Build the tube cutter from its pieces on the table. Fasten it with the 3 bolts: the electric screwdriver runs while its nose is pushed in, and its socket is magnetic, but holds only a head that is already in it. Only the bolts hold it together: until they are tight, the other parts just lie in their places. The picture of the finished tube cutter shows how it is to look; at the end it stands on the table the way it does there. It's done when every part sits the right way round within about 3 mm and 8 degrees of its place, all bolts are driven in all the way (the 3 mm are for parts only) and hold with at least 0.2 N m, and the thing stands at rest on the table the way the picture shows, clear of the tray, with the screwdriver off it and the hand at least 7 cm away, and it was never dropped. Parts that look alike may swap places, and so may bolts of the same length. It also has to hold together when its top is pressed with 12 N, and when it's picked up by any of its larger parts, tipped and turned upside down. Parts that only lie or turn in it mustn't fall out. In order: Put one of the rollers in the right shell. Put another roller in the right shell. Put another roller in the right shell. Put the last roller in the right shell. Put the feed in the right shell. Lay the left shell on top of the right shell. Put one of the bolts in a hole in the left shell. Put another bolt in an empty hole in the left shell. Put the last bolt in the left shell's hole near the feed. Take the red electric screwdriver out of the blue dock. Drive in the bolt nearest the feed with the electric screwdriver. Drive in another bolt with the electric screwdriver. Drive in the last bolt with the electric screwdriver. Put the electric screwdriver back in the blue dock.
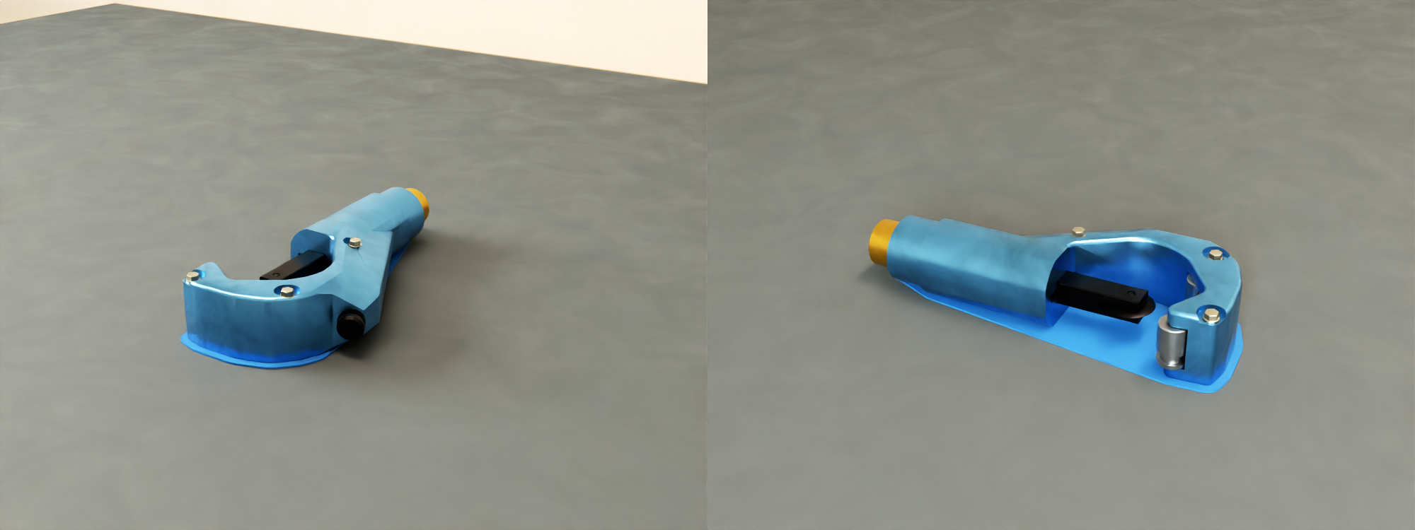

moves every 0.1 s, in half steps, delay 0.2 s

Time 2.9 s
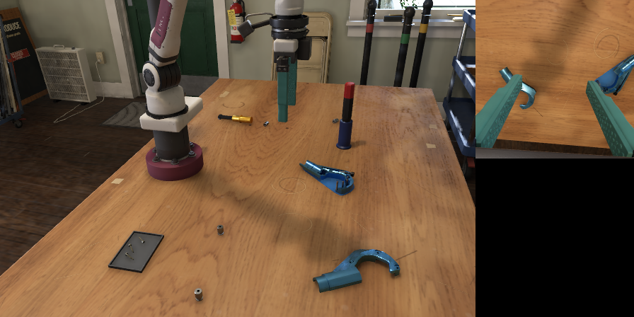C530 R523580424500600499530501595080

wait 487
R497504499
R490512499501496502500
R479522496500492504495
R468538493500488507500
R457554490501484509490
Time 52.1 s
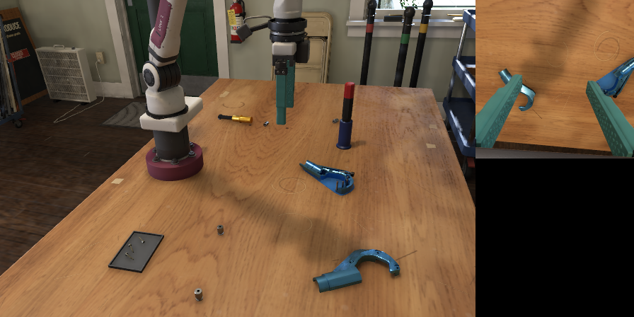C530 R522582423499600499528501596080

R450568490501480509500
R446576490500478512490
R447578489500480512500
R449578488499480510489
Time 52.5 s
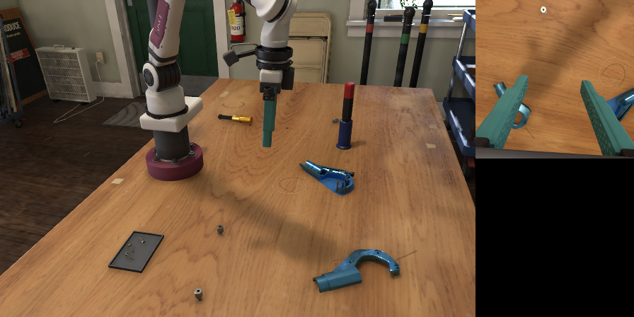C530 R512595421493600499515502599059

R450580490499480510500
R452582489500482512490
R452582489500482512500
R454580490499482510494
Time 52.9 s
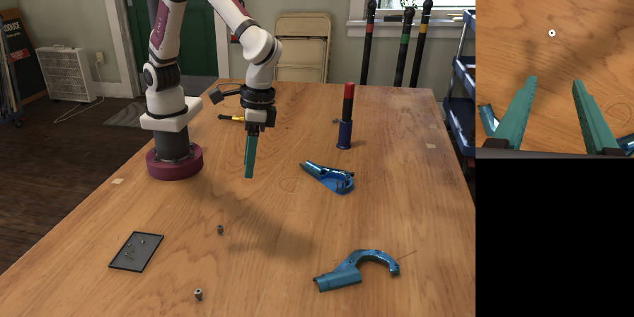C530 R501613419485599498499502600038

R455580492498482508500
R458578492500484507500
R464570494500486507500
R471558494499490505500
